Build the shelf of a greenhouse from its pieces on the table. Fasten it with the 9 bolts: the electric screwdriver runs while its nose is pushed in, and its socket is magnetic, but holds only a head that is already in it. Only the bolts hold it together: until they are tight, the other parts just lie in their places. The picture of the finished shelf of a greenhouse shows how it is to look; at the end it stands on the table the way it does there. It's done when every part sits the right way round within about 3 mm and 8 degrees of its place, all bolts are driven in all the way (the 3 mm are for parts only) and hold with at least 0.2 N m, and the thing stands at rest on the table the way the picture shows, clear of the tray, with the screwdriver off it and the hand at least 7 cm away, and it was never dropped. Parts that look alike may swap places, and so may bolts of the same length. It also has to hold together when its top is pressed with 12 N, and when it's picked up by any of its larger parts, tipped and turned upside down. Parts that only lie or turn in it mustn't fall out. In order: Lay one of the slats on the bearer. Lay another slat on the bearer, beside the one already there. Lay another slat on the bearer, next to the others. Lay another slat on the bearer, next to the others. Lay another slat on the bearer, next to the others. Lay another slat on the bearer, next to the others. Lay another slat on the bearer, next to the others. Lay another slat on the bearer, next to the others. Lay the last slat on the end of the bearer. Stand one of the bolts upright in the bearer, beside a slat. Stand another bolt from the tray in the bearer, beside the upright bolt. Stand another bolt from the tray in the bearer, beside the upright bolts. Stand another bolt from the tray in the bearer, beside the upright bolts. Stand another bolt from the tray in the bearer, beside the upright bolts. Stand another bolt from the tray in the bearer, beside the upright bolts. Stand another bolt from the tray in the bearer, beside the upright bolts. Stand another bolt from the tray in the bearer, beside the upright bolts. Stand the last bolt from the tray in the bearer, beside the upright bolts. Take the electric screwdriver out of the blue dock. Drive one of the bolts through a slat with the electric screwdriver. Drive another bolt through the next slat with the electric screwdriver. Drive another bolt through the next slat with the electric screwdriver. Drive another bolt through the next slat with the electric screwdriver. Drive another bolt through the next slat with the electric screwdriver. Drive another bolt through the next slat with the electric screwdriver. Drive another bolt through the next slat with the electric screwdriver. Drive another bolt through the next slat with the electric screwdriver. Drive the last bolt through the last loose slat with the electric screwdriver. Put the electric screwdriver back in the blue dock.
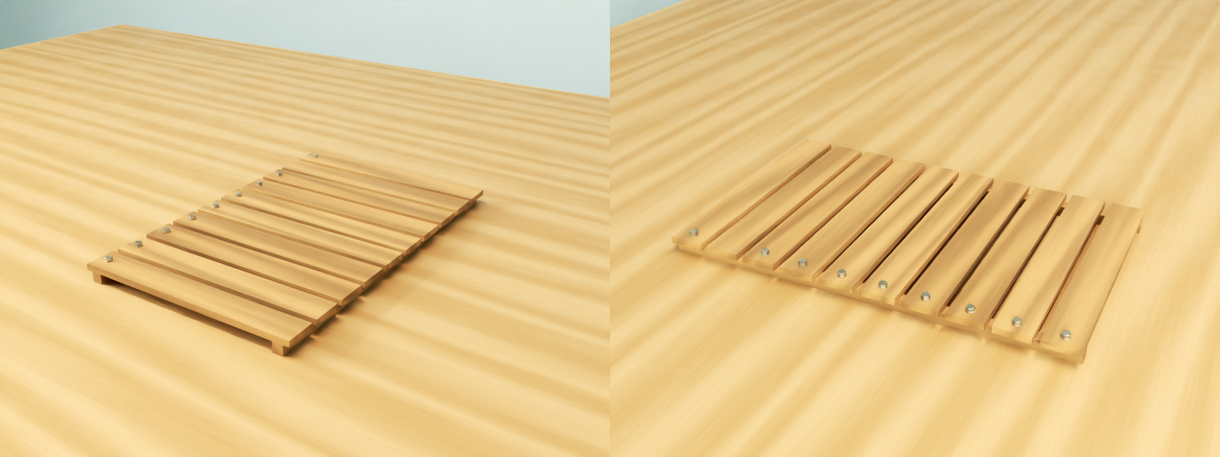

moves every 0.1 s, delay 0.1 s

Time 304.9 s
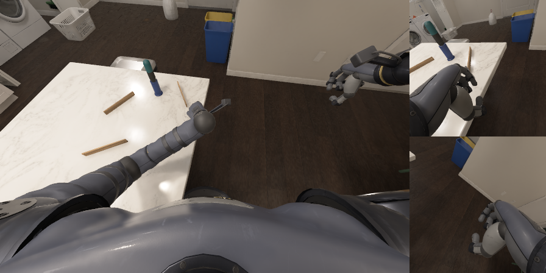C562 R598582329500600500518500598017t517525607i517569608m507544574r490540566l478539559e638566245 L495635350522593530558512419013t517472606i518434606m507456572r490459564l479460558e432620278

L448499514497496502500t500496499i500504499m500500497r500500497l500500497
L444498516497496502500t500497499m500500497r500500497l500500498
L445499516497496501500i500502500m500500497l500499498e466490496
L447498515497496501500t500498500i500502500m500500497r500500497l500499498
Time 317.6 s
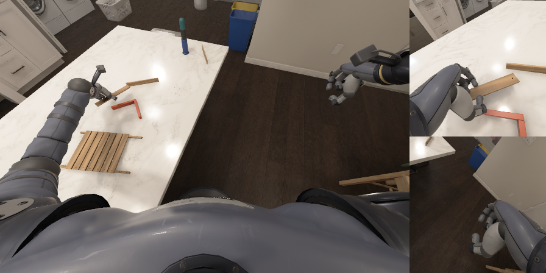C562 R598582329500600500518500598017t517525607i517569608m507544574r490540566l478539559e638566245 L379637380523593529579500438012t518472607i518436608m506455563r489457556l479458551e385597269

L501500501
hold
hold
R500500499
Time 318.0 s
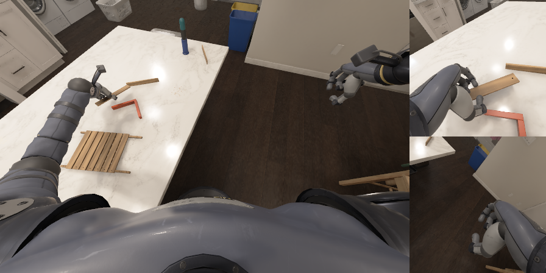C562 R598582329500600500518500598017t517525607i517569608m507544574r490540566l478539559e638566245 L379637381523593529578500438012t518472607i518436608m506455563r489457556l479458551e385597270

hold
R500500500
hold
hold
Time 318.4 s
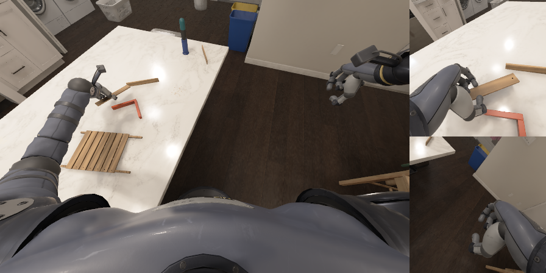C562 R598582329500600500517500598017t517525607i517569608m507544574r490540566l478539559e638566245 L379637381523593529578500438012t518472607i518436608m506455563r489457556l479458551e385597270

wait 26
L501499498500502500500
L502497496500504500500
L505495489500511500500
L508495481500520499500
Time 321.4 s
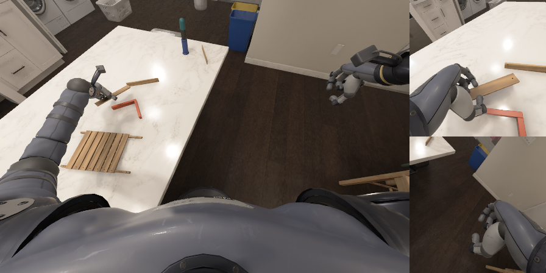C562 R598582329500600500518500598017t517525607i517569608m507544574r490540566l478539559e638566245 L380636379525593528575500434012t518472607i518436608m506455563r489457556l479458551e383596267

L512496470499529499500
L515497462499537499500
L517498457499543499500
L517498456499545499500
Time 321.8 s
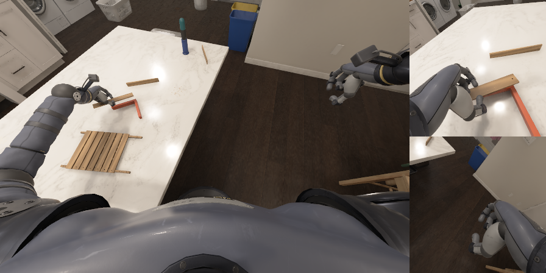C562 R598582329500600500517500598017t517525607i517569608m507544574r490540566l478539559e638566245 L385635368534593516546498411012t518472607i518436608m506455563r489457556l479458551e375590258

L518498456498546499500
L519500457498546499500
L520501457498546499500
L520501456498546500500
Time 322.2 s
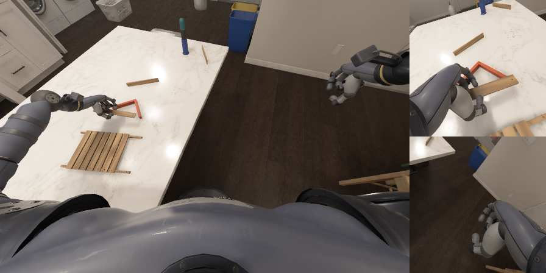C562 R598582329500600500518500598017t517525607i517569608m507544574r490540566l478539559e638566245 L393635349536593490483496402012t518472607i518436608m506455563r489457556l479458551e371584251

L521500455499546500500
L522500454498546500500
L523499454498546500500
L522499454498546501500
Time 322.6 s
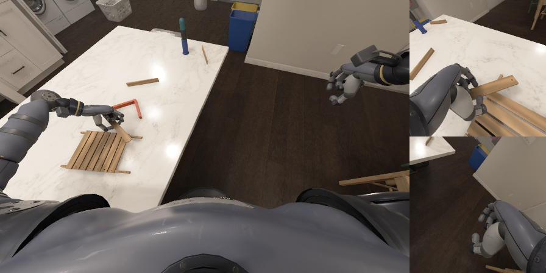C562 R598582329500600500518500598017t517525607i517569608m507544574r490540566l478539559e638566245 L402635327518593467421494439012t518472607i518436608m506455563r489457556l479458551e371584252

L521502456499543501500
L518505461499538501500
L514509470499529501500
L510512480499520500500
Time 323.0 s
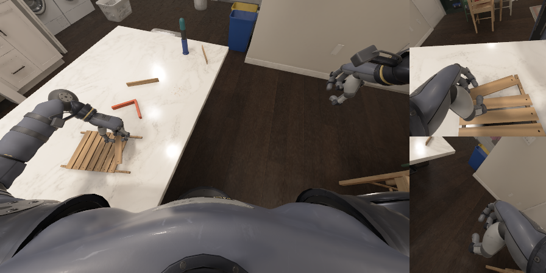C562 R598582329500600500518500598017t517525607i517569608m507544574r490540566l478539559e638566245 L410636309495593463401492493012t518472607i518436608m506455563r489457556l479458551e372585253

L506515489499511500500
L502515495
L500512499
L500508500
